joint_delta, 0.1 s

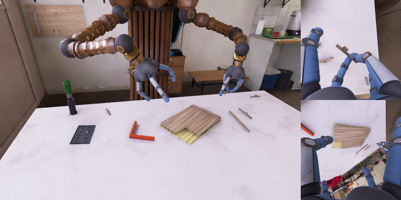R joints 52 69 -83 106 95 -73 -41, 662 -87 243, -1 61 -79, 0 79 61, 142, tips 0 -85 179, 146 0 157, 0 77 179, -146 0 157. L joints 95 72 -105 125 69 -86 61, 458 464 94, 1 -5 -100, -88 -48 2, 0, tips 0 9 178, 115 0 177, 0 -9 178, -115 0 177. Torso joints 335. Base. Camera 1467 -303 629, -86 17 -48, 19 98 1

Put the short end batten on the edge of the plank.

R504463502505511533485483t500508500i500500500m500489500r500500500 L477468525511523491591500t500489492i501500500m500518488r499500500 B500500500
